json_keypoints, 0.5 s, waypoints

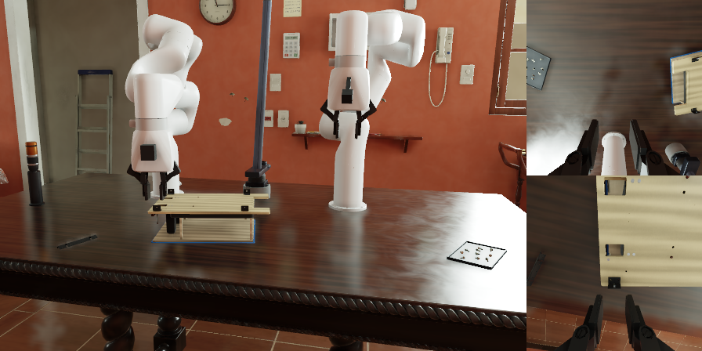R 537 -130 141, 0 0 -100, -24 97 0, 29. L 381 329 291, 0 0 -100, 0 -100 0, 40. Camera 1505 368 386, -96 -22 -19, -22 97 1
{"right": {"points": [537.1, -130.9, 261.2, 542.9, -154.4, 141.1, 531.2, -106.6, 141.2]}, "left": {"points": [380.7, 329.7, 410.8, 380.8, 299.2, 290.9, 380.8, 359.6, 290.8]}}

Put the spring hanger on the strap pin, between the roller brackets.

{"right": {"points": [541.6, -137.0, 276.7, 547.2, -159.7, 156.5, 532.8, -112.5, 157.0]}, "left": {"points": [380.6, 329.7, 410.9, 380.7, 299.3, 291.0, 380.7, 359.6, 290.8]}}
